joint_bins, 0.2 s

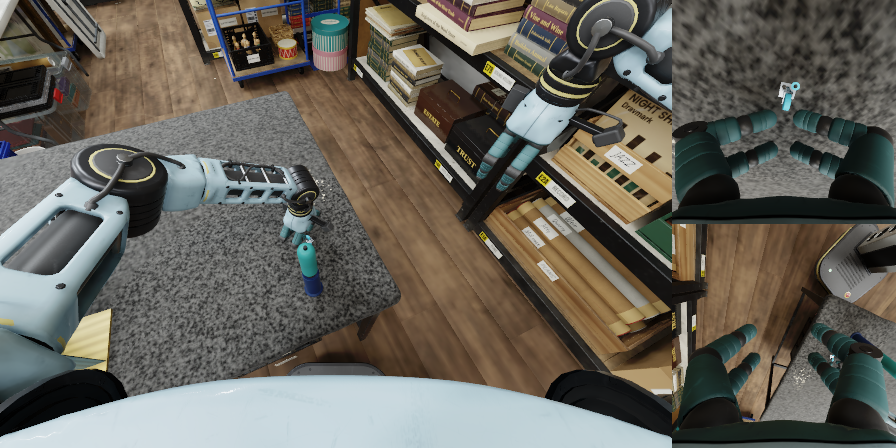R joints 89 64 -76 107 -86 103 88, 452 -291 1099, 0 0 -100, -71 71 0, 56, tips 18 -36 131, 19 36 131, -19 36 131, -19 -36 131. L joints 78 13 -121 68 -96 58 -147, 506 100 779, 6 11 -99, -88 48 0, 13, tips 19 15 108, 19 -14 107, -19 -14 107, -19 14 107. Torso joints 756. Base. Head 0 58. Camera 123 -1 1441, 53 0 -85, 0 -100 0

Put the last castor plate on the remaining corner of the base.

128 128 128 128 128 128 128 129 128 128 128 128 128 128 128 128 128 128 128 128 128 128 127 129 125 125 111 39 128 128 128 128 128 128 128 128 128 128 128 128 128 128 128 128 128 128
